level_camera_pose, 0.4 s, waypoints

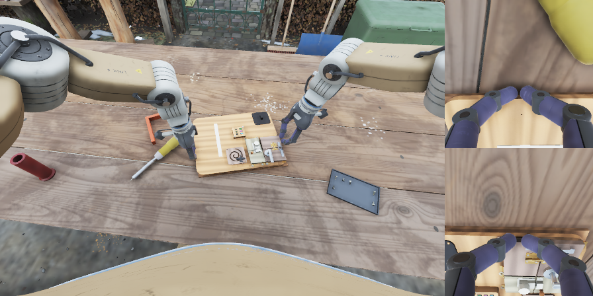R 217 542 393, -22 97 -3, 12 0 -99, 5, tips 0 -11 146, 0 11 147. L -101 563 345, 10 99 2, -17 0 99, 2, tips 0 10 145, 0 -9 146. Base. Head 0 57. Camera 581, 0 84 54, 100 0 0
R554636348478597497512500401005t500500500i500500500 L475641336510599502483500599002t500500500i500500500 B500500500 E500500

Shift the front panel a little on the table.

R550636347475597496515500401007t500497501i500501499 L478640337513599502484500599004t500502501i500499500 B500500501 E497500
